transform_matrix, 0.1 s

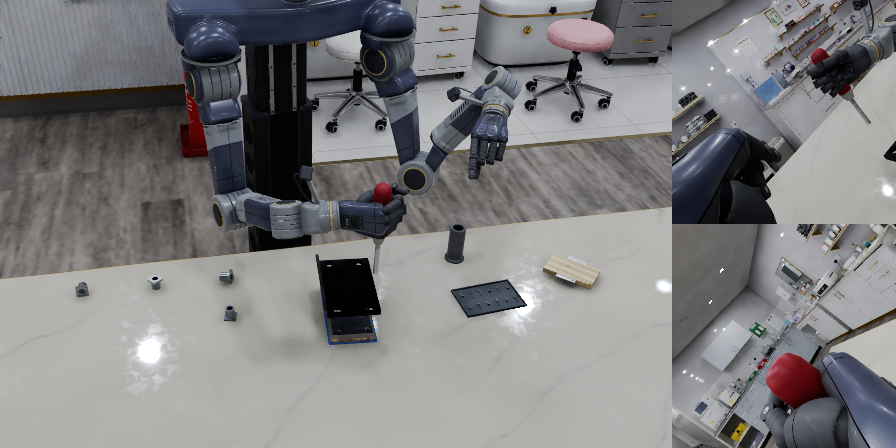R 499 58 342, -25 97 8, 97 24 8, 0, tips 35 61 104, 20 35 71, 5 36 69, -9 32 63, -22 31 61. L 419 268 301, 38 -32 -87, -66 56 -50, 70, tips 15 12 123, 15 -102 125, 6 -44 74, -10 -40 66, -21 -39 60. Base. Camera 1615 -572 1149, -75 33 -57, 38 92 2
right matrix: -0.054 0.968 -0.246 0.499 -0.099 0.240 0.966 0.058 0.994 0.077 0.083 0.342; gripper: 0.000; thumb: 0.035 0.061 0.104; index: 0.020 0.035 0.071; middle: 0.005 0.036 0.069; ring: -0.009 0.032 0.063; little: -0.022 0.031 0.061
left matrix: -0.645 -0.663 0.380 0.419 -0.764 0.558 -0.323 0.268 0.002 -0.499 -0.867 0.301; gripper: 0.070; thumb: 0.015 0.012 0.123; index: 0.015 -0.102 0.125; middle: 0.006 -0.044 0.074; ring: -0.010 -0.040 0.066; little: -0.021 -0.039 0.060
base: 0.000 0.000 0.000

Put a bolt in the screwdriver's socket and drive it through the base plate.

right matrix: -0.039 0.925 -0.378 0.475 -0.105 0.372 0.922 0.062 0.994 0.076 0.083 0.352; thumb: 0.034 0.064 0.103; index: 0.021 0.047 0.058; middle: 0.005 0.044 0.060; ring: -0.010 0.041 0.055; little: -0.022 0.040 0.044
left matrix: -0.645 -0.662 0.382 0.419 -0.764 0.558 -0.324 0.268 0.001 -0.500 -0.866 0.302; index: 0.015 -0.106 0.123; ring: -0.010 -0.040 0.067
